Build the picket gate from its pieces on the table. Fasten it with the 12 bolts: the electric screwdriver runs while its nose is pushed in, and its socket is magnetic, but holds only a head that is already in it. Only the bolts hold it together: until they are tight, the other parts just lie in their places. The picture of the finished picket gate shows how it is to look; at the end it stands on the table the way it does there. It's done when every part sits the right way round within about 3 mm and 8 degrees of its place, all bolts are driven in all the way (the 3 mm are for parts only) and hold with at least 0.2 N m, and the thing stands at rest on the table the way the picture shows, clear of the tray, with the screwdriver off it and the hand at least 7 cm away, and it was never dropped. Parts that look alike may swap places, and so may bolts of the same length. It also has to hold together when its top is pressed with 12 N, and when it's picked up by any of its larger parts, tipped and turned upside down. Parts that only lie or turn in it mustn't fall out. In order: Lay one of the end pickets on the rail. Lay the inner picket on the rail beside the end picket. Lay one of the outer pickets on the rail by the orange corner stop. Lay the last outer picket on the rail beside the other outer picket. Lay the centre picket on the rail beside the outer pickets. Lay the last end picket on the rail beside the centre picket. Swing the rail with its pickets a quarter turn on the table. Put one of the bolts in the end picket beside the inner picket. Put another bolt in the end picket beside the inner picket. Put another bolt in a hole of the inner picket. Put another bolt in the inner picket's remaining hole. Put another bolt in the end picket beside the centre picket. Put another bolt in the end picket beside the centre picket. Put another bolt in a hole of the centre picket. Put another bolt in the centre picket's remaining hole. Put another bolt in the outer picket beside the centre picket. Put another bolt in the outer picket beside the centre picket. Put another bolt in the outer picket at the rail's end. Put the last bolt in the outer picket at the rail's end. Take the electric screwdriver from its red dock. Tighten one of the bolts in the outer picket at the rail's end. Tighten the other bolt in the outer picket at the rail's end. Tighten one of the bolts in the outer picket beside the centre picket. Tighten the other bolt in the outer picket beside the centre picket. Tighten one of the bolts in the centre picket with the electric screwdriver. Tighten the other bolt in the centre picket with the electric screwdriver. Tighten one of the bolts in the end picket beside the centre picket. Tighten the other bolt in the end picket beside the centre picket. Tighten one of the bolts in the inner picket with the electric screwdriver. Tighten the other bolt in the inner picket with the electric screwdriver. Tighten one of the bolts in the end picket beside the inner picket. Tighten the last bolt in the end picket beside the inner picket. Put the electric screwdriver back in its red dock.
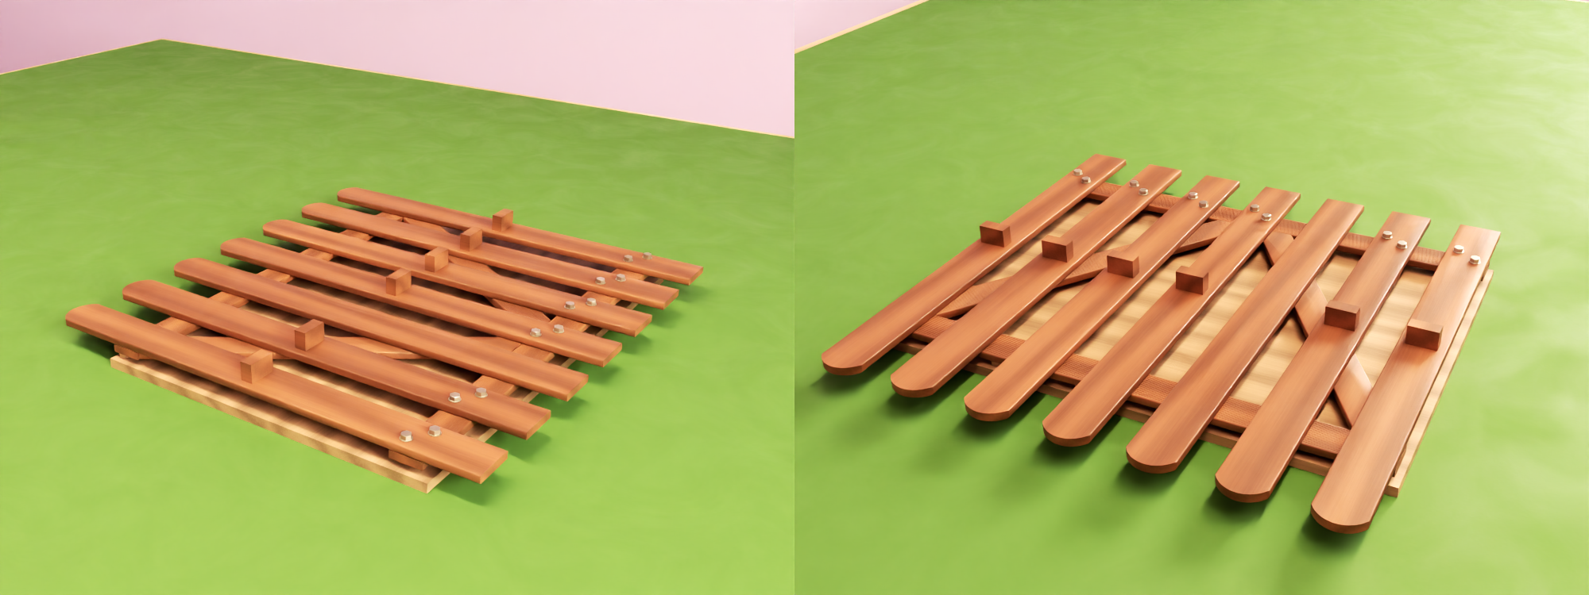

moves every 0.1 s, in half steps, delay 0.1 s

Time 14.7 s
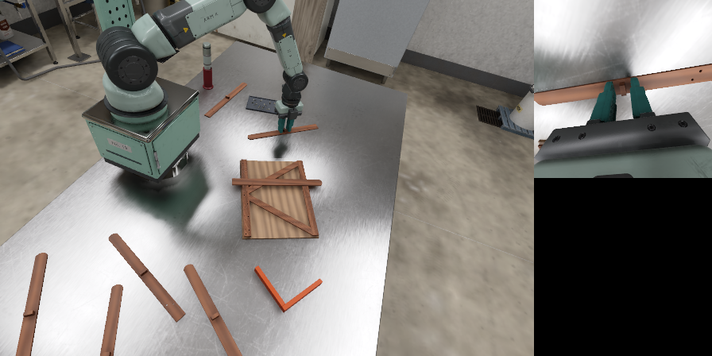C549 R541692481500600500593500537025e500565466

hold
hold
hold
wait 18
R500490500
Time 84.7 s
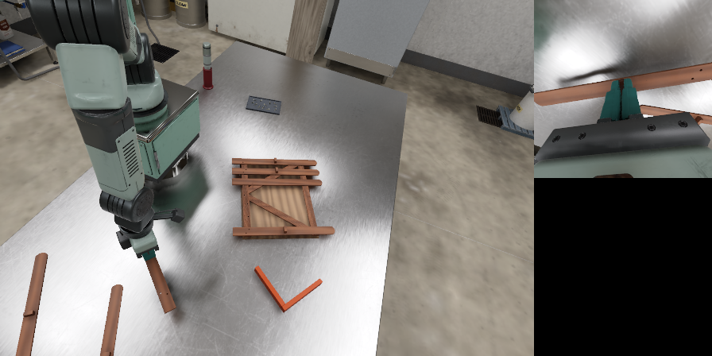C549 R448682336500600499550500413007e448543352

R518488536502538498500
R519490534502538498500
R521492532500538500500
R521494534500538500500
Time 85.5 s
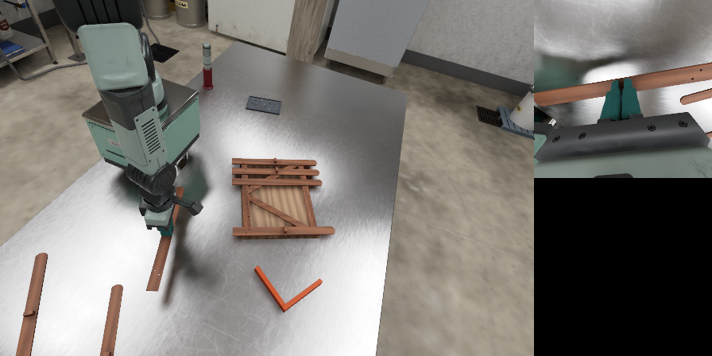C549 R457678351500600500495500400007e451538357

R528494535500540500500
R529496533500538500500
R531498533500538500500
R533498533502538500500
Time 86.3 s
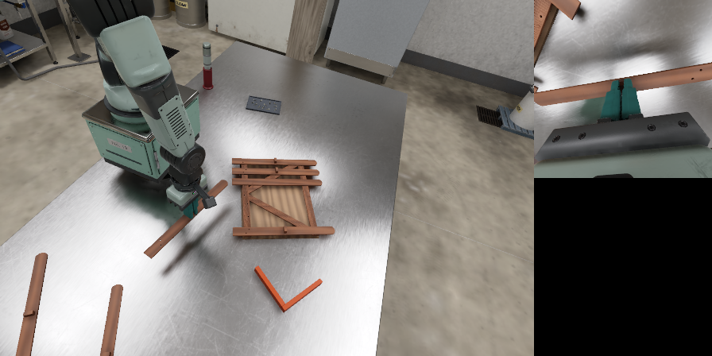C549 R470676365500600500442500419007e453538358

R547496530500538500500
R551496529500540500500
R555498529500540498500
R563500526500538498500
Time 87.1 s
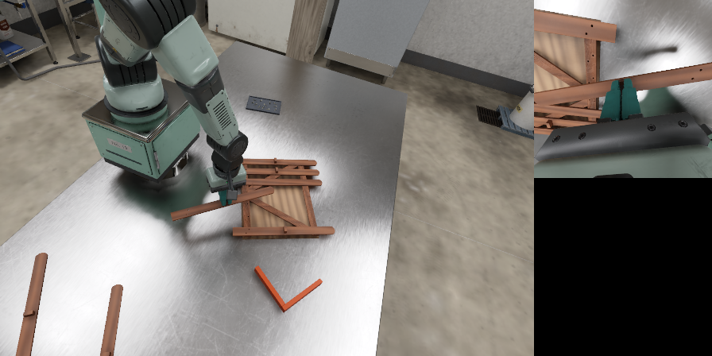C549 R494676376500600500407500463007e466542361

R607506507500530500500
R609508501500524498500e542546494
R610510493500518498500
R597514486500512498500
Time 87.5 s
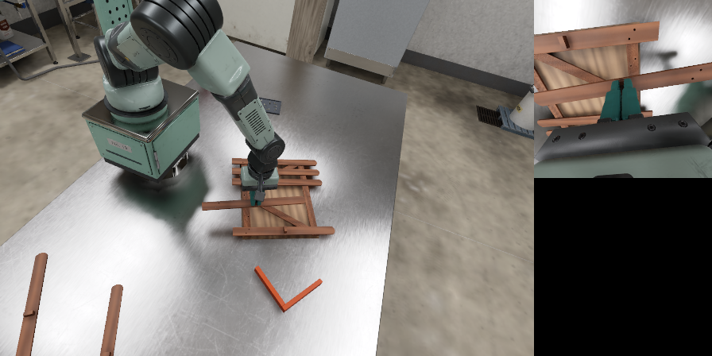C549 R516677378500600500401499485007e475550361

R587518483
R559524486
R535528492500500500500
R516528496
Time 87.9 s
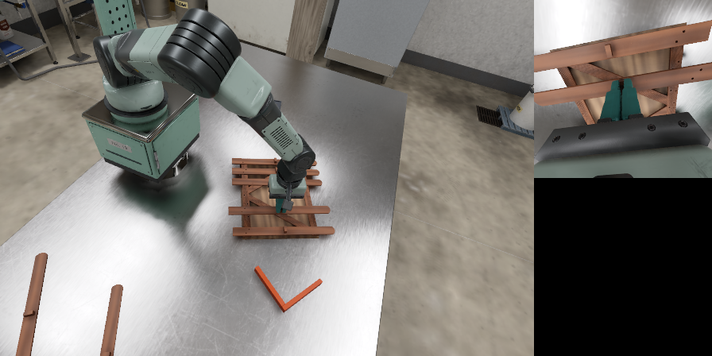C549 R534680375500600500400500490007e483560360

R504520500
R500510500
R500504500
hold
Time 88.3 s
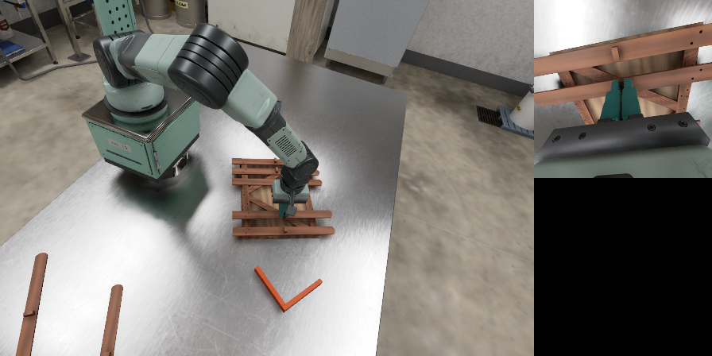C549 R536685375500600500400500490007e485564360

hold
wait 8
R500504500500502500500
R502508498
R502512498500502500500
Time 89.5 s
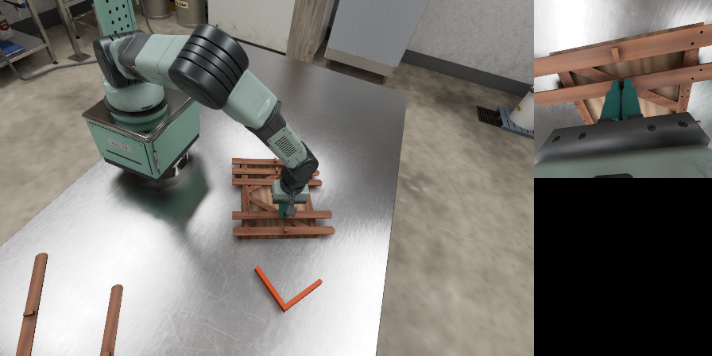C549 R536685375500600500400500491007e485564360

R500512500
R500514500
R500514500
R500514500
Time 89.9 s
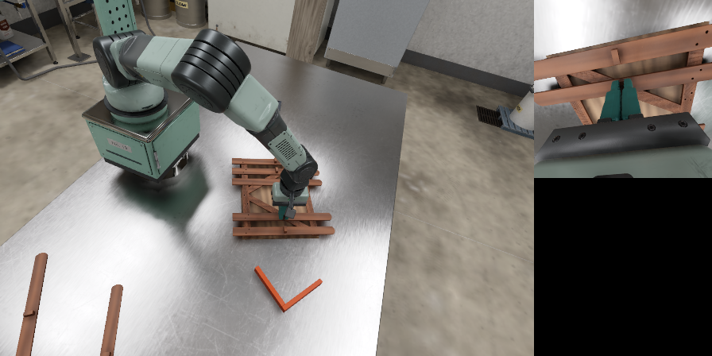C549 R536688375500600500400500492007e486566360

R498512500
hold
R498510500
R498508500
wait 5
Re516492523
hold
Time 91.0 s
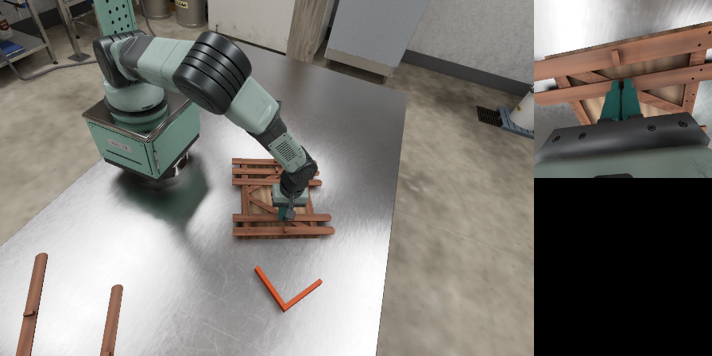C549 R536688375500600500400500492007e487567360

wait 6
R498506500
R500504500
R500502502498500500519
hold
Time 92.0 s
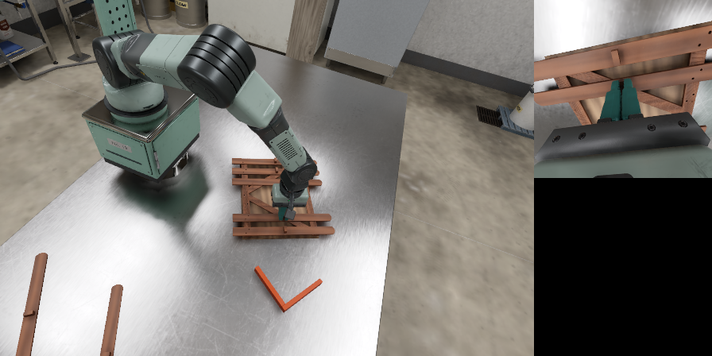C549 R536688375500600500400500492007e488565362

hold
hold
hold
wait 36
R500494500
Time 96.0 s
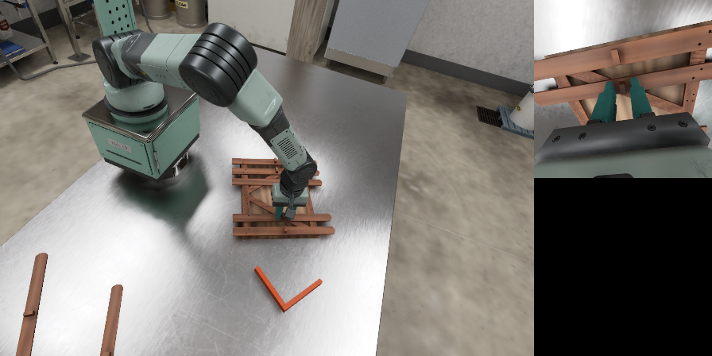C549 R536688375500600499400500492026e489564363

R498484500
R493474495500498500500
R487472487500494500500
R471470471500486500500
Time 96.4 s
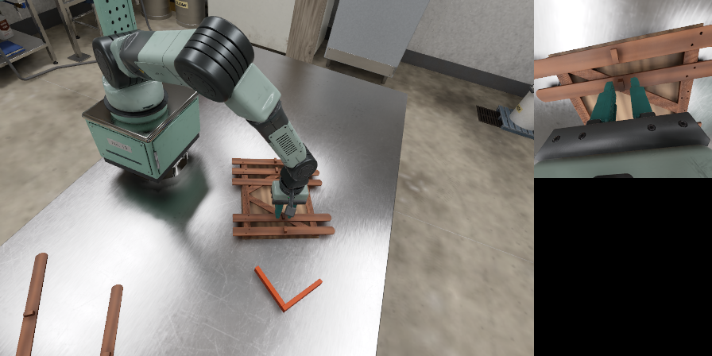C549 R535685374500600499400500491026e487562363

R451470455500478500500
R436474440500470500500
R427480435500466502500
R422482427500464502500
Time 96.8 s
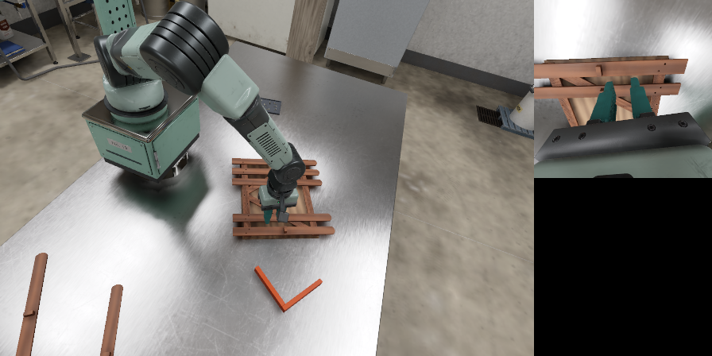C549 R525679364500600499404500473026e477556357

R422484423502462500500
R424488423502462500500
R422490425500462500500e412498462
R427490431500464500500
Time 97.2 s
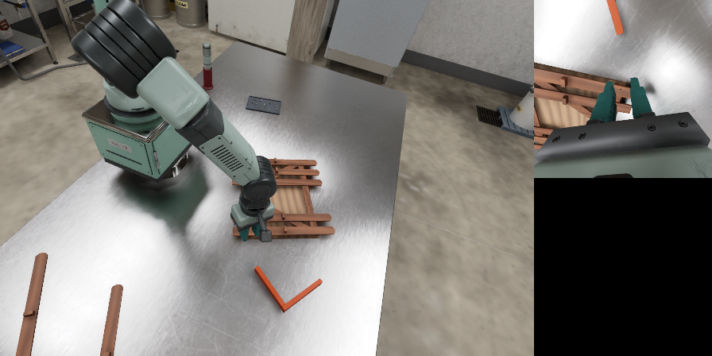C549 R508676348500600500414500448026e459554348

R424490427500464500500
R422490425500462500500
R422492427498462500500
R420494427498462500500
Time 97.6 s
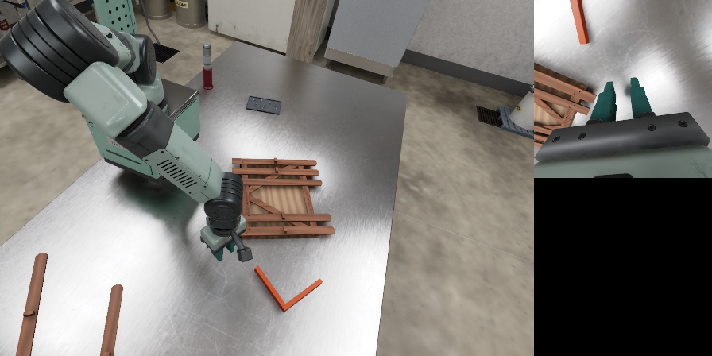C549 R492674333500600500431500427026e441554343

R422496427500464500500
R420496425500464502500e414522488
R425494429500462500500
R423496429500462500500
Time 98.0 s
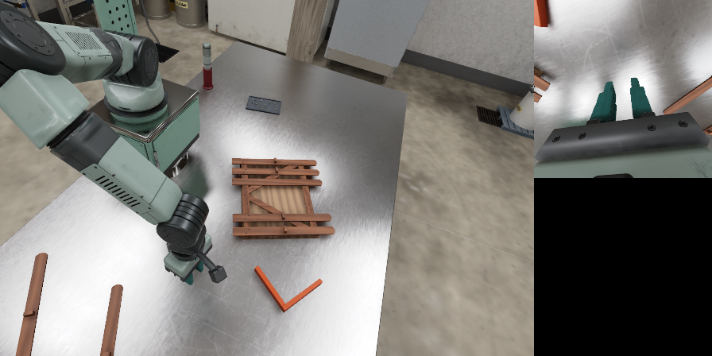C549 R476673318500600499453499412026e424557340

R420502425500462500500
R422504427500464500500
R422504427500464500500
R422506425500462500500
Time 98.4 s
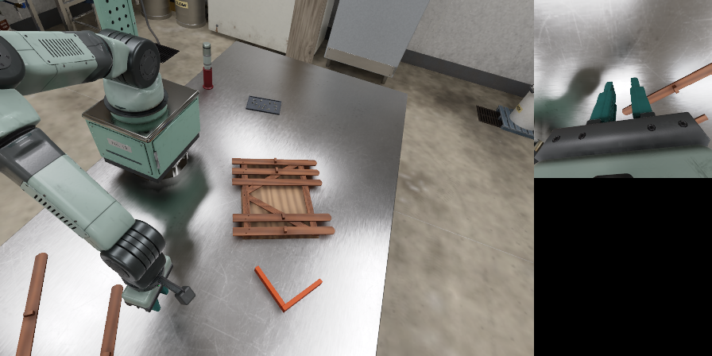C549 R459673303500600500478500402026e409562339

R424510425498462500500
R427512431498464500500
R434514440500468500500
R447518451500474500500
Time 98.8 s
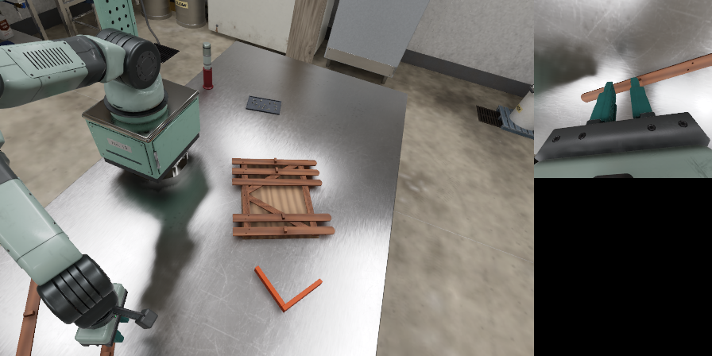C549 R444675288500600500504500400026e398571339

R460522464498482500500
R478522480498490500500
R491520491
R500514498500498502500
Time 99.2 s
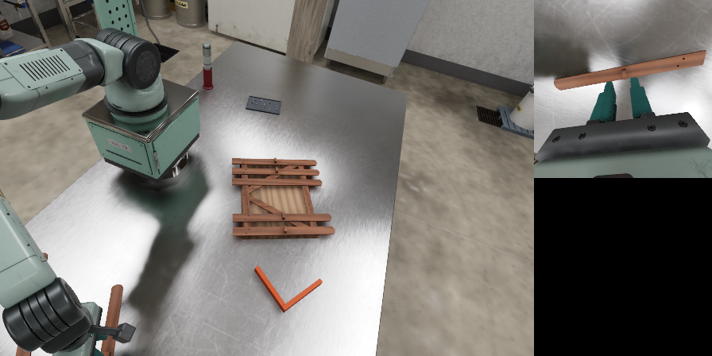C549 R436679281501600500516500401026e395578338

R502506500
hold
hold
hold
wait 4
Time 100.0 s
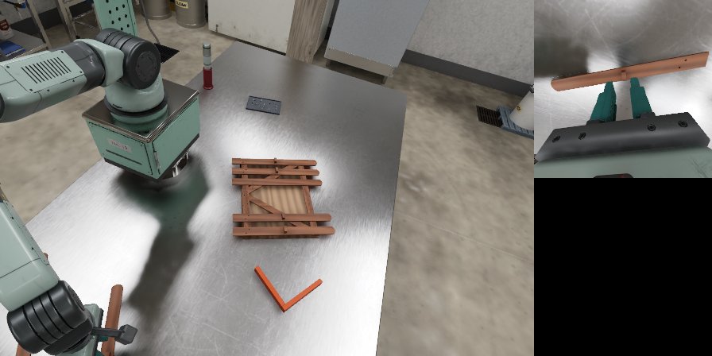C549 R437680281500600500516500401026e396579337

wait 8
R500502500
R500508500
R500516500
R502530498
R502540496
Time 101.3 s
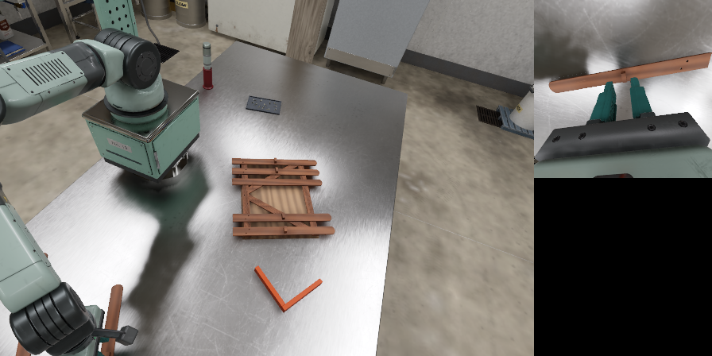C549 R437683281500600500516500401026e396580337

R500540498
R500534500
R500526500
R500516500
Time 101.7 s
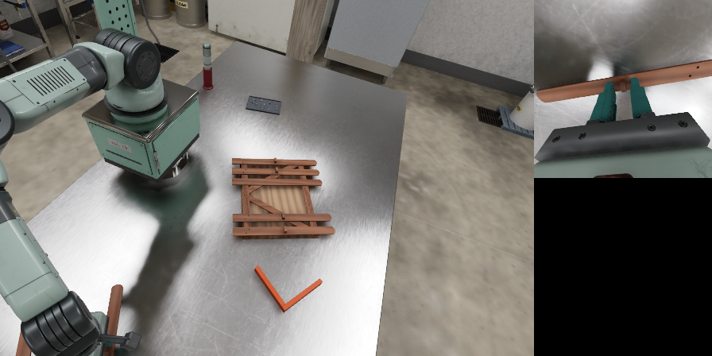C549 R437691281500600500516500401026e397586336

R500508500
hold
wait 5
R500500500500500500474
hold
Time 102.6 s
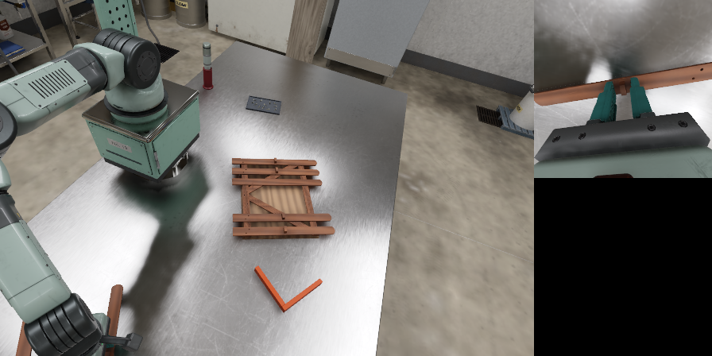C549 R437692281500600500516500401026e398587335

hold
hold
hold
hold
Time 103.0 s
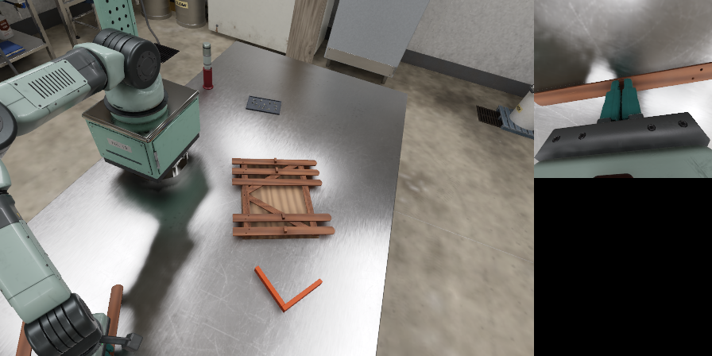C549 R437692281500600500516500401007e398587335

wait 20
R500496500
R500486500
R502474500
R504466504
R513464513500504500500
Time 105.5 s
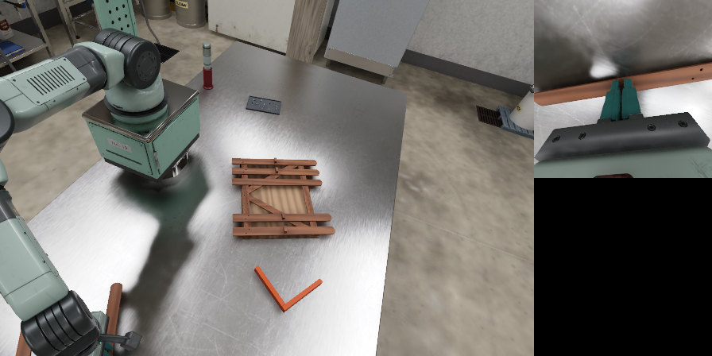C549 R437689281500600500516500401007e397585336

R529466529500514500500e499466508
R547470550500522500500
R561474568500530500500
R572476579502534500500
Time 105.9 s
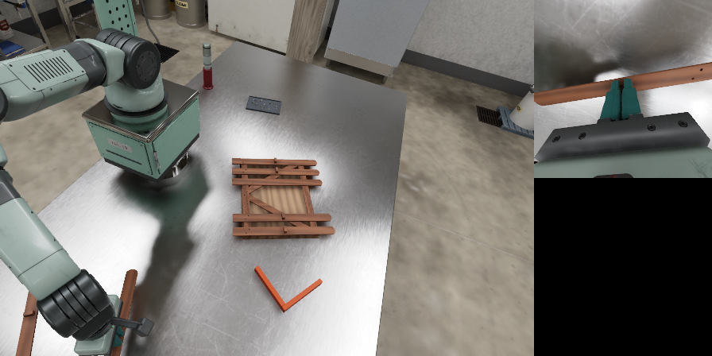C549 R444682289500600499505499400007e398578337

R572482579502534500500
R572486579502536500500
R570490579500536500500
R576490581500536498500
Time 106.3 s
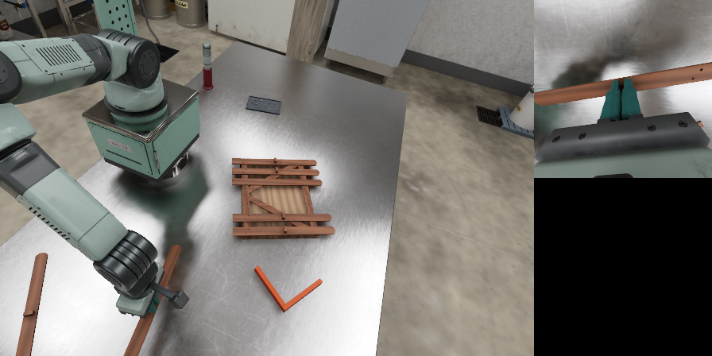C549 R459678305500600500479500402007e406567338

R574492577500536500500
R576490579500536500500e567470505
R576490579500536500500
R576492581502536500500
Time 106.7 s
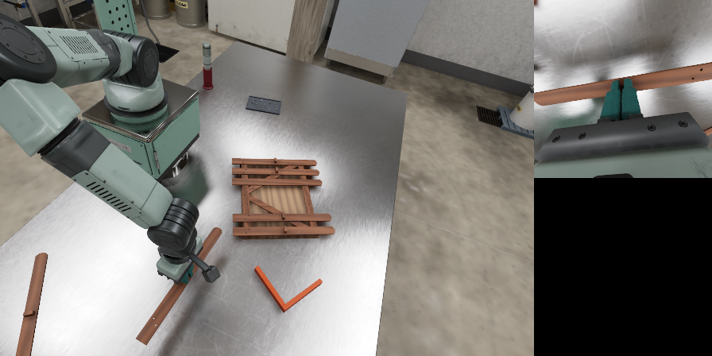C549 R475676322500600499455499411007e420559339

R576496579502536500500
R576498579500536500500
R574500579500536500500
R570500579500536500500
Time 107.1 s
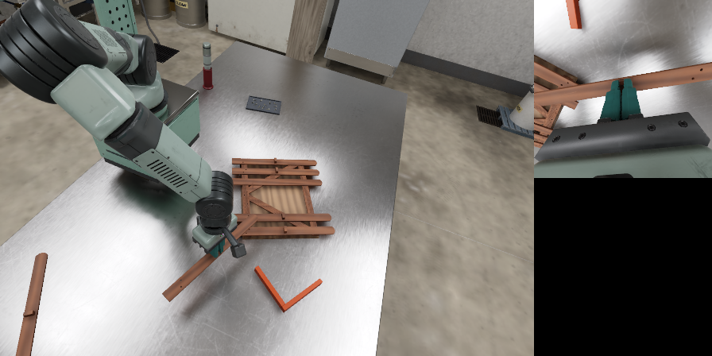C549 R491675338499600499434499425007e437554342

R572498581500536498500e581492526
R574498579500536500500
R574500577500538500500
R574504579500538500500
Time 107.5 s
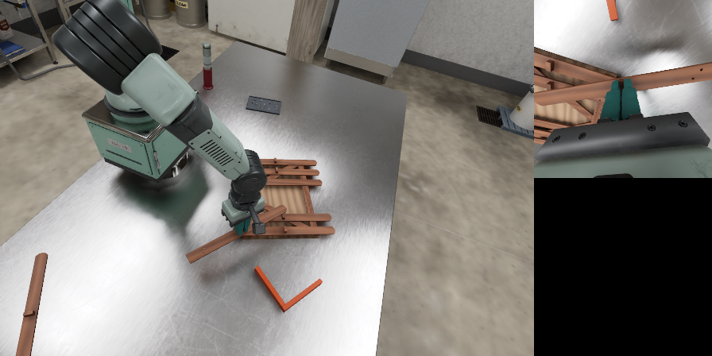C549 R506675355500600499416499445007e455552348

R572506579500536500500
R572508581500534500500e576512541
R573510583500536498500
R570512577500534498500
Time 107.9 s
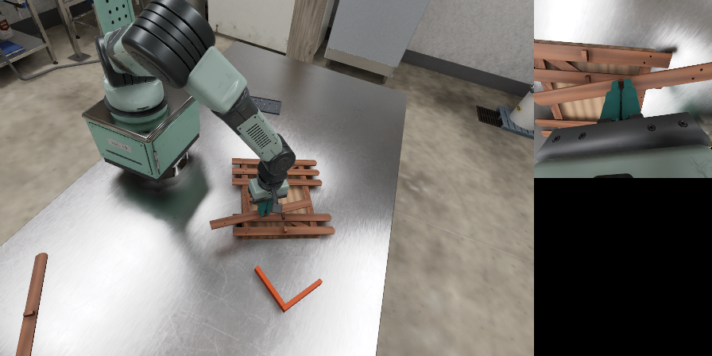C549 R522677372499600499405499469007e472553356

R561514566500528500500
R549520553502524500500
R534526535500516500500
R518526518500508500500
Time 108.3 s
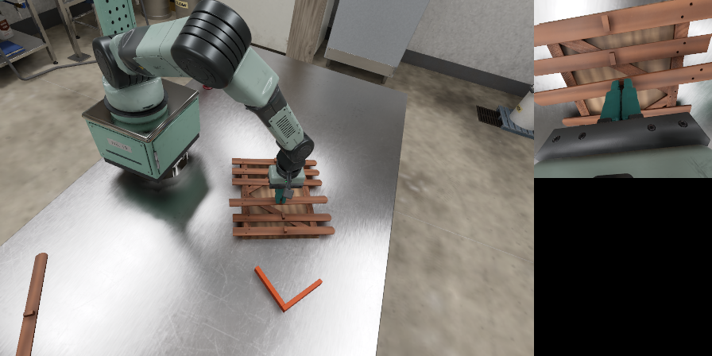C549 R533681385500600500401500488007e486557365

R509524509
R502520502
hold
R500502500
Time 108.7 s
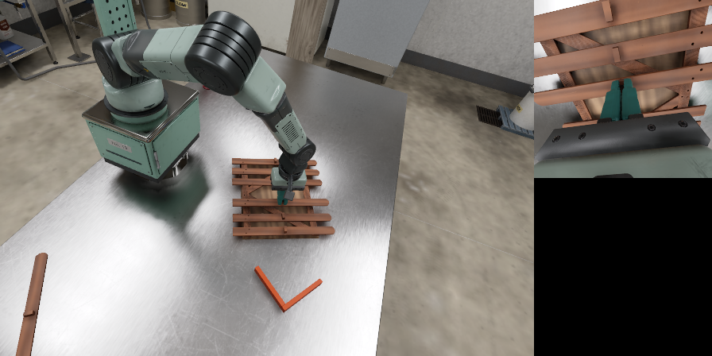C549 R535685387499600500400499490007e490561367

hold
R500500500500502500500
hold
hold
hold
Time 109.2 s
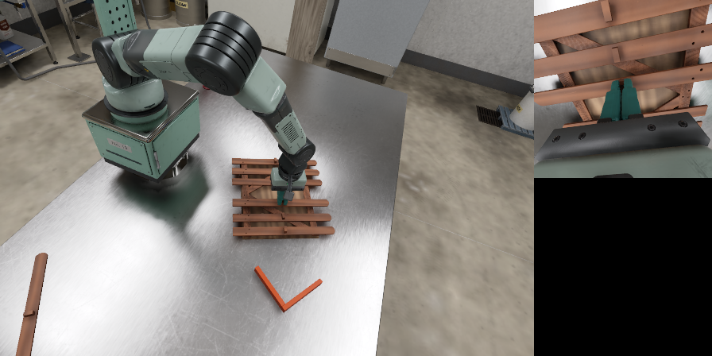C549 R535685387500600500400500491007e490561367

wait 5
R500502500
R502508500
R502512500
R500512500
R500510500
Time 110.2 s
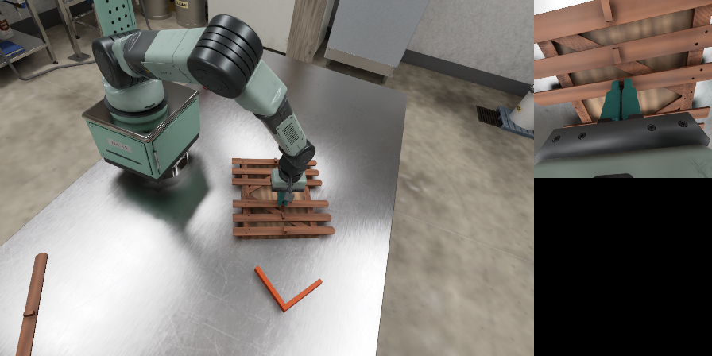C549 R535687387500600500400500491007e491563367

R500512500
R500512500
R500510500
hold
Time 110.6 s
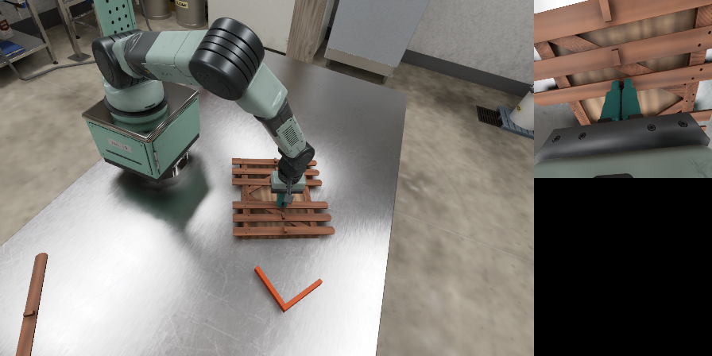C549 R535688387499600500400499491007e492564367

R500508500
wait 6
Re514492525
hold
hold
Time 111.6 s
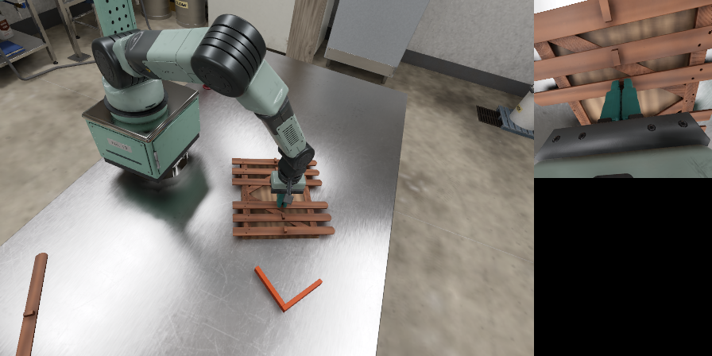C549 R535688387500600500400499491007e492563368

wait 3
R500506500
R500502500500500500519
hold
hold
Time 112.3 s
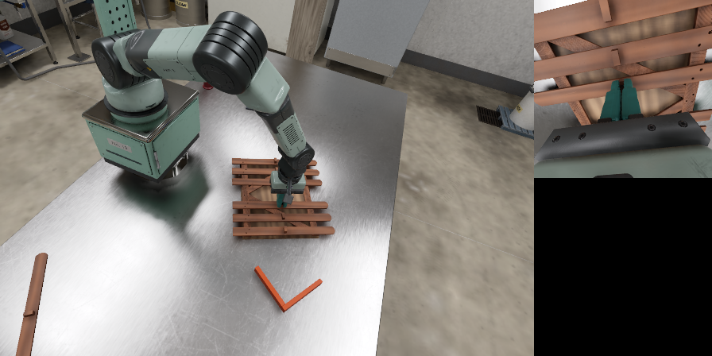C549 R535688386500600500400500491008e493562369

hold
hold
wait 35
R500496500
R500486500
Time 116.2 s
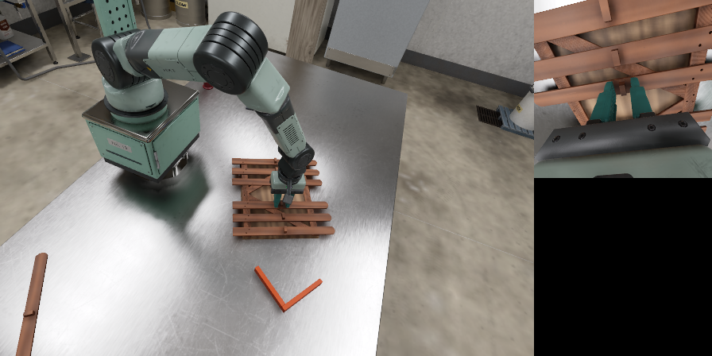C549 R535689386500600500400500491026e493562370

R498476496500498500500
R491472491500496500500
R476474478500492500500
R455474456500482500500
